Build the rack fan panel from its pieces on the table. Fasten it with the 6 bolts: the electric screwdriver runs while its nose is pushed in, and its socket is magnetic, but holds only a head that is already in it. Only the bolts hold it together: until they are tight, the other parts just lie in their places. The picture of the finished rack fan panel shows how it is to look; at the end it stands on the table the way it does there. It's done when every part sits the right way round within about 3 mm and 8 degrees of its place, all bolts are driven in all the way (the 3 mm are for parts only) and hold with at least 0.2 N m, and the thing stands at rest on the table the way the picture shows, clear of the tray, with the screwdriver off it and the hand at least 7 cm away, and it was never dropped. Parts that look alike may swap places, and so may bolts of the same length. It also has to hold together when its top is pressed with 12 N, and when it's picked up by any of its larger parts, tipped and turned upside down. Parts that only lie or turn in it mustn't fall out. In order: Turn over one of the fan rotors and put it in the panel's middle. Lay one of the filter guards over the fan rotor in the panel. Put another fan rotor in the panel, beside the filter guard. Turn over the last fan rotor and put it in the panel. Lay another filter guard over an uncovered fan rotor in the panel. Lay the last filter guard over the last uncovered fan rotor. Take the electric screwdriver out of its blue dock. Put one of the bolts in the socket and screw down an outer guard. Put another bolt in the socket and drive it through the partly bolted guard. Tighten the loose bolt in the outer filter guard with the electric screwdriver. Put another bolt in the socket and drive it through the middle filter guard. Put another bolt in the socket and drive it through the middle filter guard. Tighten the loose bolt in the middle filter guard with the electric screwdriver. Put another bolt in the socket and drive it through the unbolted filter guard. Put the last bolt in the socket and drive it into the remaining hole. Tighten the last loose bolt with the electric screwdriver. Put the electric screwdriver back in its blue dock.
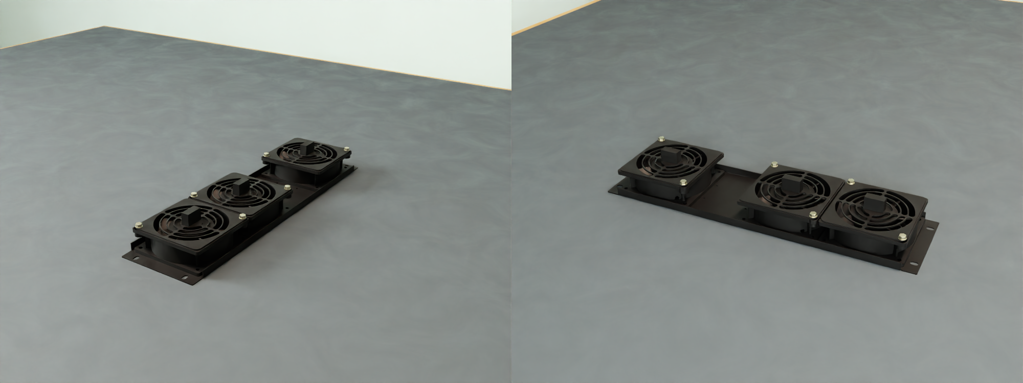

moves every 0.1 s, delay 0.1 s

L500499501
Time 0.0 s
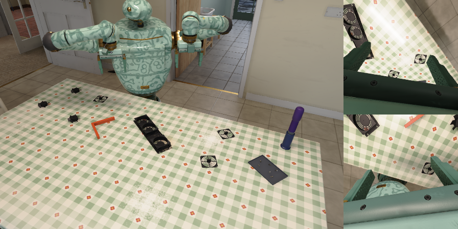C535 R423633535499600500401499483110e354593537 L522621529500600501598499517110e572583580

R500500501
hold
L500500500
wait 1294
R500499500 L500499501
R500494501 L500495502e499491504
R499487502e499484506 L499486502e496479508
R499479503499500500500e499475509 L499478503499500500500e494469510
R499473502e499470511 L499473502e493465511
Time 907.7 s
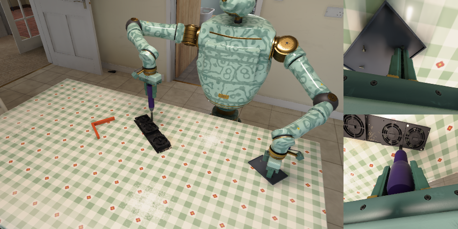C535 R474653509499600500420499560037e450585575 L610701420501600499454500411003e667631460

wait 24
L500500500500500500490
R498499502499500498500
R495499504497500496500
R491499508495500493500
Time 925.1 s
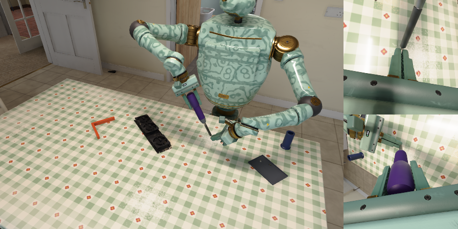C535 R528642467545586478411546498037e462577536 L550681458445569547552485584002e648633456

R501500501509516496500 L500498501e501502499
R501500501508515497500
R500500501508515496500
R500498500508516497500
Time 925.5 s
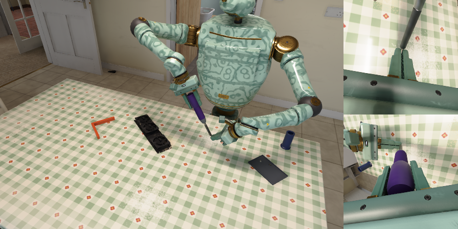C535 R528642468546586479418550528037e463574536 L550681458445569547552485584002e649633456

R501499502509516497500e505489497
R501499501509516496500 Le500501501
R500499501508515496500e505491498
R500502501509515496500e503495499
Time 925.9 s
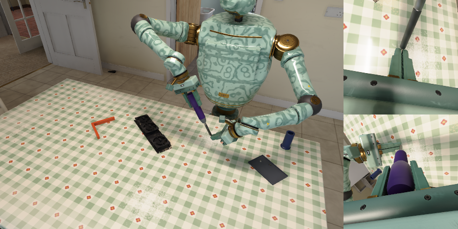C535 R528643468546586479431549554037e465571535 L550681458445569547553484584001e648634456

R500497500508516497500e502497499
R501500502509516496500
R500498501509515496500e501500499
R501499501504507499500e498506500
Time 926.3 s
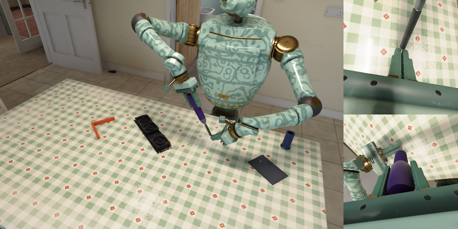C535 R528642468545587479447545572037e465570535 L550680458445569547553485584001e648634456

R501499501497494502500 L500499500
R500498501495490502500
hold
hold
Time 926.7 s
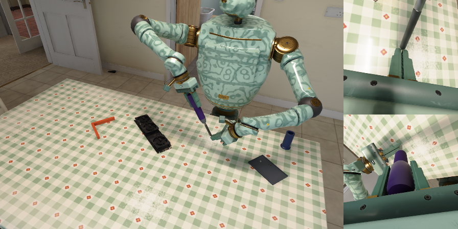C535 R528642468545587479443546568037e464573536 L550680458445569547553485584001e649634456

hold
hold
hold
hold
hold
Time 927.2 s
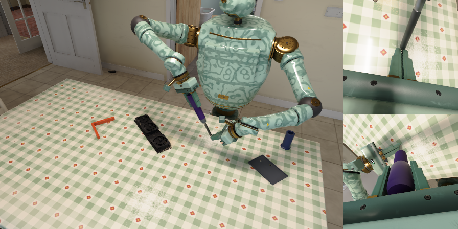C535 R528642468545587479443546568037e464573536 L550680458445569547553485584001e649634456

R500499501
hold
hold
hold
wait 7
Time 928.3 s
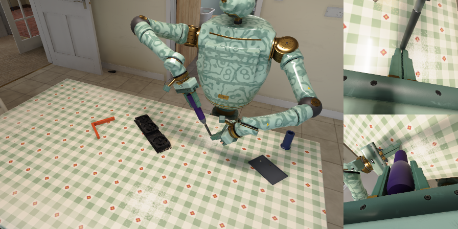C535 R528642468545587479443546568037e464573536 L550680458445569547553485584001e649634456

hold
hold
hold
hold
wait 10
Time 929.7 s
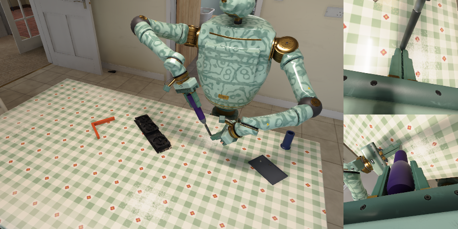C535 R528642468545587479443546568037e464573536 L550680458445569547553485584001e649634456

hold
hold
hold
hold
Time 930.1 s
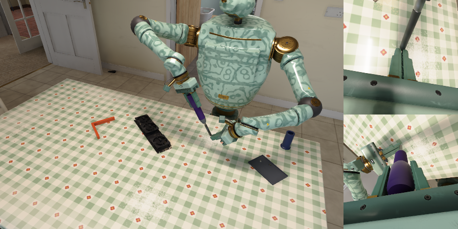C535 R528642468545587479443546568037e464573536 L550680458445569547553485584001e649634456

hold
hold
hold
hold
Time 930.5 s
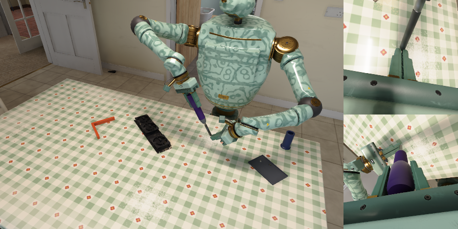C535 R528642468545587479443546568037e464573536 L550680458445569547553485584001e649634456

hold
hold
hold
hold
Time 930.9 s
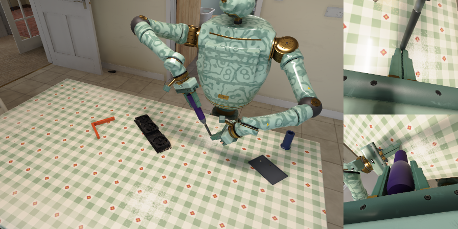C535 R528642468545587479443546568037e464573536 L550680458445569547553485584001e649634456

hold
hold
hold
hold
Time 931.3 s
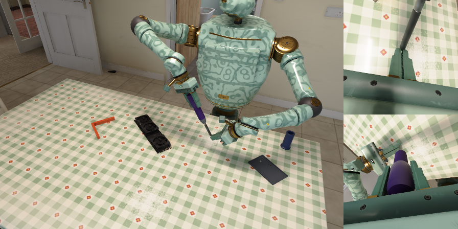C535 R528642468545587479443546568037e464573536 L550680458445569547553485584001e649634456

hold
hold
hold
hold
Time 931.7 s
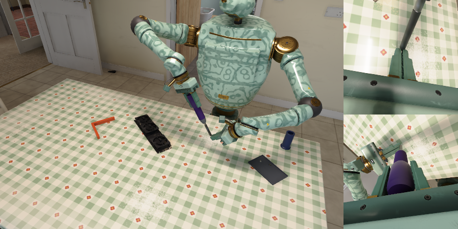C535 R528642468545587479443546568037e464573536 L550680458445569547553485584001e649634456

hold
hold
hold
hold
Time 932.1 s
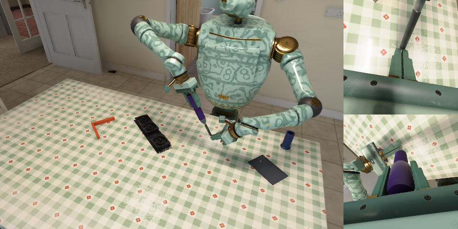C535 R528642468545587479443546568037e464573536 L550680458445569547553485584001e649634456

hold
hold
hold
hold
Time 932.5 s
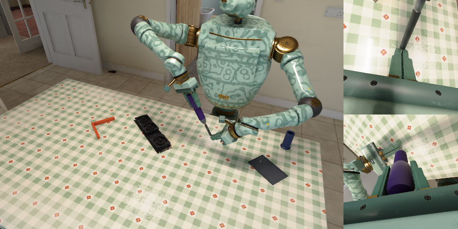C535 R528642468545587479443546568037e464573536 L550680458445569547553485584001e649634456

hold
hold
hold
hold
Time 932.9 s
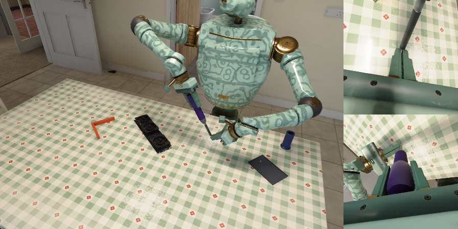C535 R528642468545587479443546568037e464573536 L550680458445569547553485584001e649634456

hold
hold
hold
hold
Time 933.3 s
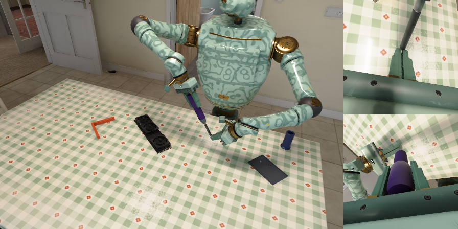C535 R528642468545587479443546568037e464573536 L550680458445569547553485584001e649634456

hold
hold
hold
hold
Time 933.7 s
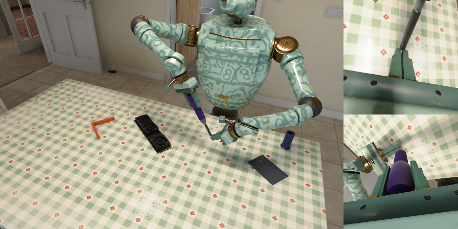C535 R528642468545587479443546568037e464573536 L550680458445569547553485584001e649634456

hold
hold
hold
hold
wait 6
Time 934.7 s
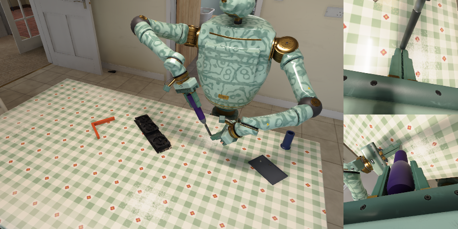C535 R528642468545587479443546568037e464573536 L550680458445569547553485584001e649634456

hold
hold
hold
hold
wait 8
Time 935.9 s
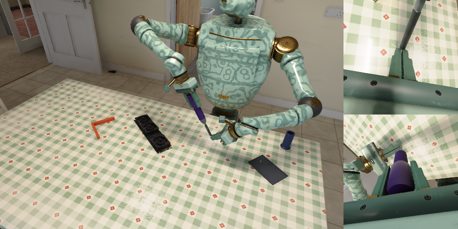C535 R528642468545587479443546568037e464573536 L550680458445569547553485584001e649634456

hold
hold
hold
hold
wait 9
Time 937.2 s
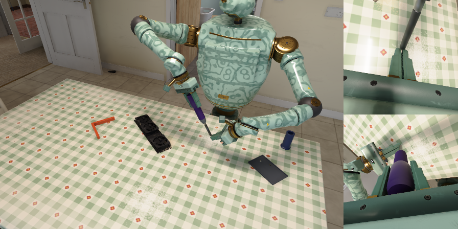C535 R528642468545587479443546568037e464573536 L550680458445569547553485584001e649634456

hold
hold
hold
hold
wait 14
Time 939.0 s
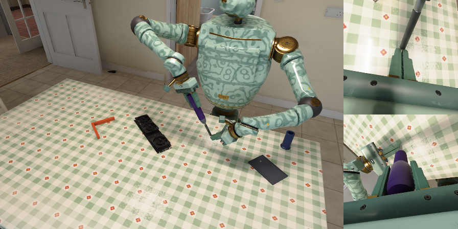C535 R528642468545587479443546568037e464573536 L550680458445569547553485584001e649634456

hold
hold
hold
hold
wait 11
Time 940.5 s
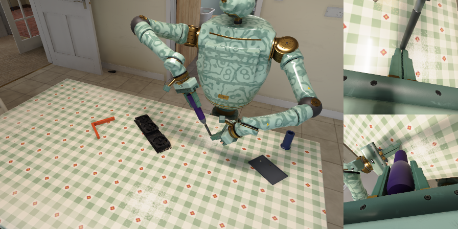C535 R528642468545587479443546568037e464573536 L550680458445569547553485584001e649634456

hold
hold
hold
hold
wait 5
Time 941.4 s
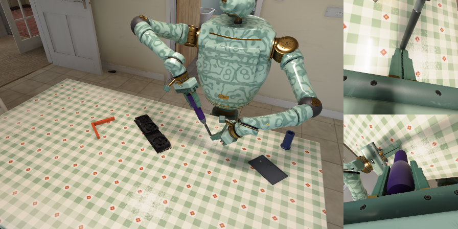C535 R528642468545587479443546568037e464573536 L550680458445569547553485584001e649634456

hold
hold
hold
hold
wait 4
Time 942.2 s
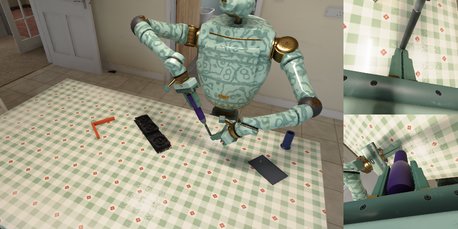C535 R528642468545587479443546568037e464573536 L550680458445569547553485584001e649634456

hold
hold
hold
hold
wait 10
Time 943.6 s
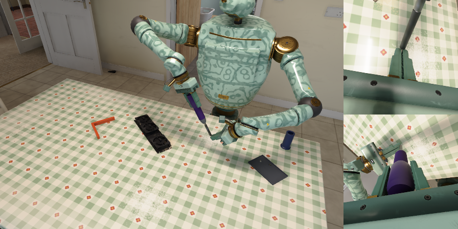C535 R528642468545587479443546568037e464573536 L550680458445569547553485584001e649634456

hold
hold
hold
hold
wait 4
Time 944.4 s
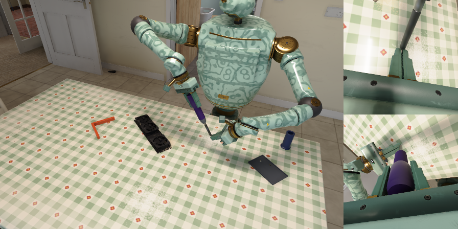C535 R528642468545587479443546568037e464573536 L550680458445569547553485584001e649634456

hold
hold
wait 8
L500500501500500500514
hold
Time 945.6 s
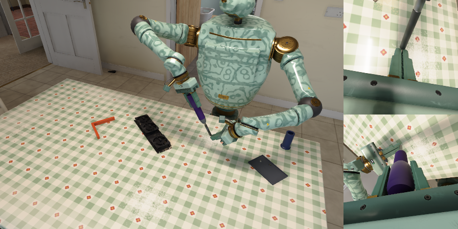C535 R528643468545587479443546568037e464573536 L550680458445569547553485584015e649634456

hold
hold
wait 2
L501499500
L504496497
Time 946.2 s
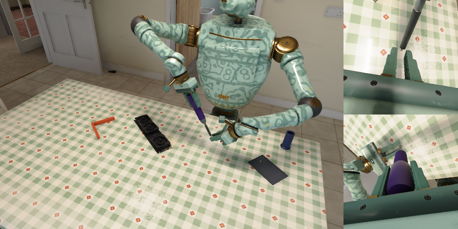C535 R528643468545587479443546568037e464573535 L550680458445569547553485584015e649634456

R500498501 L509493494
R498494502 L515488490498503501500
R494490504500499500500 L520485487495506501500
R482490507501498503500 L518490490490512502500
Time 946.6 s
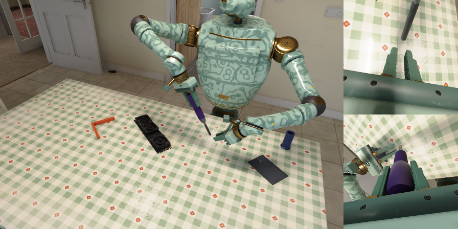C535 R527641469545587480443545568037e463572537 L556676454446570547556488582015e653631455

R468493510502498506500 L514499495486519504503
R458497513502497509500 L512504497482524505500
R453502515503496511500 L514505497478527505496
R450503515504496512500 L515505496477529505500
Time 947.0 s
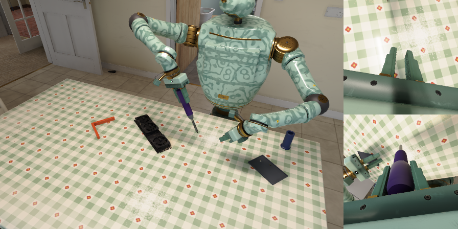C535 R510640474534593485434535567037e460571544 L561677452457579544580512558018e654629454

R450504515505496513500 L515505495477530506500
R449503515504496513500e493504514 L515505495478531506500
R449504515504496513500 L516504496479532505500
R449503515504496512500 L515504497480533504500
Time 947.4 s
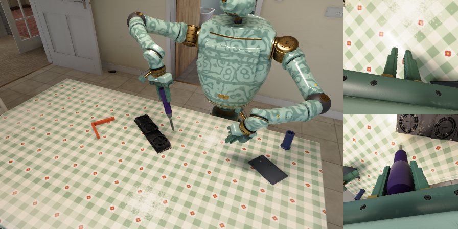C535 R485642481514599494425515564037e457572551 L569679450469589532595533501014e656628455

R450503515504496512500 L516505496482534504500
R456506513504496511500e495508510 L516504495484535503500
R466510511503497509500 L516504496485536502500
R479513506502498506500 L516504496485536502500
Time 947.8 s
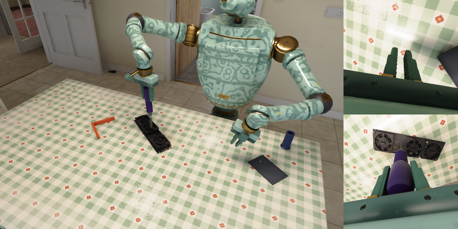C535 R470645486501600499421502561037e455575555 L575681448478594525582532452014e658629455

R492514502 L515503496486536502500
R499512501 L516504496487536502500
R500507501 L515504496488537501500
L515504496490537501500
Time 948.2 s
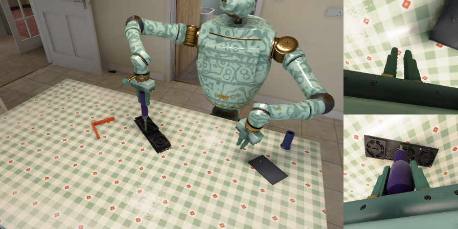C535 R467650486499600500420499560037e455578554 L582683447486598515542520411014e660629456

L515504496491538500500
R501498501 L515503497492538500500
L516503497492538500500
L516503496493538500500
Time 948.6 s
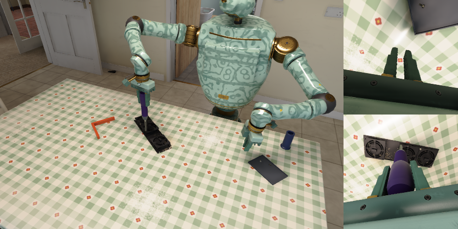C535 R467651486499600500420499560037e454578555 L589684445493599509486508401014e663630458

L515504496494538499500e506505506
L514504496494538499500
L514504497495539500500
L515503497496538500500
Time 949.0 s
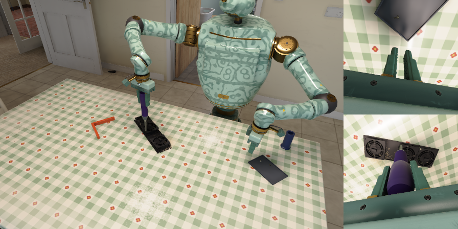C535 R467651486499600500420499560037e455578554 L596687443497600503428500430014e667632460

L515503497497539500500
L515503497497538499500
L514503497498537499500
L513503497498534499500
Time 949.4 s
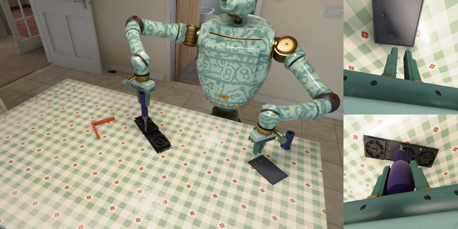C535 R467651486499600500420499560037e455578554 L603688441499600501402499480014e671632462

L512503497498530500500
L509504498499524500500
L507506498499519500500
L505513499499512500500
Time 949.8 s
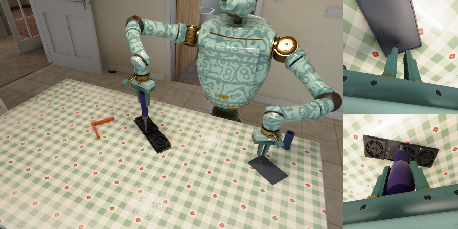C535 R467651486499600500420499560037e455578554 L606690440499600500401499512014e674632464

L502519500499505500500
L501518500500502500500
L500512500
L500505501
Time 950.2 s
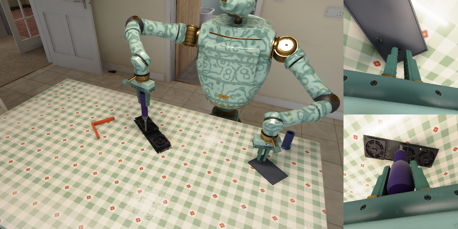C535 R467651486499600500420499560037e455578554 L607698439499600500401499517014e673635466

hold
hold
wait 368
R502498500 L501500500500498500500
R503498499 L501501501500496500500
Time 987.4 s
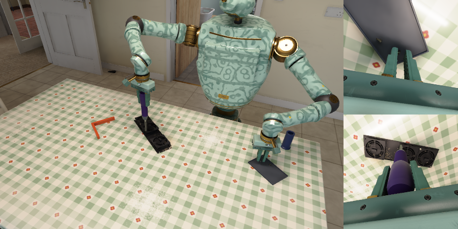C535 R468651486499600500420499560037e455577554 L607698439499600500401499516014e673635466

R504498499 L502503502499493500500
R504498499 L502503502499491499500
R503498499 L502503501500492499500
L501504501500495500500
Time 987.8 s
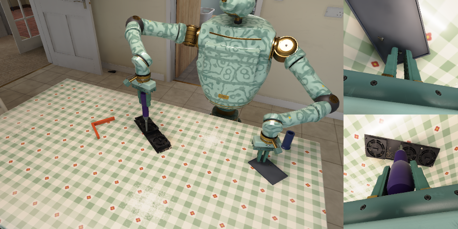C535 R469651485499600500420499560037e455577553 L607699440500600499400500505014e673636467

L501504501
L501503501500499500500
hold
hold
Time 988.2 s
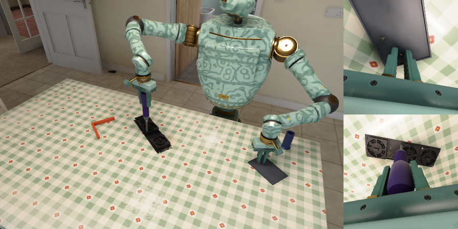C535 R469651485499600500420499560037e455577553 L608701440500600499400500502014e673637467

L500500500
hold
hold
hold
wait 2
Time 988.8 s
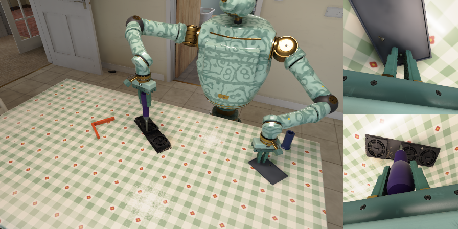C535 R469651485499600500420499560037e455577553 L607701440500600499400500502014e673637467

hold
hold
hold
hold
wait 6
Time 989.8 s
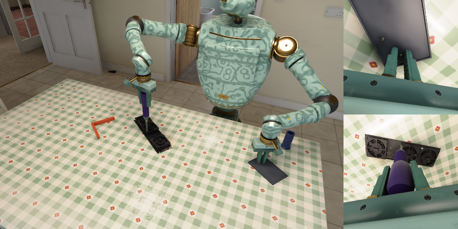C535 R469651485499600500420499560037e455577553 L607701440500600499400500502014e673637467

hold
hold
hold
hold
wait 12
